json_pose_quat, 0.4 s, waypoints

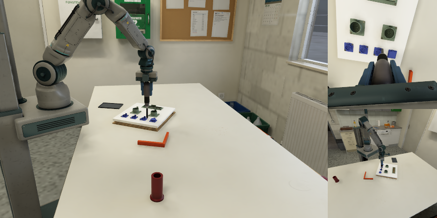R 508 -129 186, 2 2 -100, 70 -71 0, 34. Base. Camera -253 -1186 569, 60 72 -34, 77 -64 2
{"arm": {"position": [0.508, -0.129, 0.186], "rotation": [0.004, -0.926, -0.378, -0.012], "gripper": 0.034}, "base": [0.000, 0.000, 0.000]}

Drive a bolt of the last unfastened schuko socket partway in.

{"arm": {"position": [0.507, -0.128, 0.185], "rotation": [0.004, -0.895, -0.445, -0.011], "gripper": 0.000}}
